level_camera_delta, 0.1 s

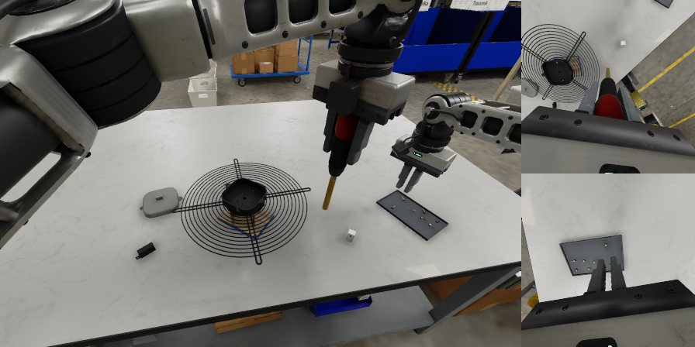R 375 401 431, 1 100 -2, -58 2 81, 10. L 129 203 302, 0 100 1, 64 0 -77, 35. Base. Head 0 40. Camera 1243, 0 64 77, 100 0 0

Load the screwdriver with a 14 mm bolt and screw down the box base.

R503532500500498500500 L500499500500500500490 B500500500 E499500
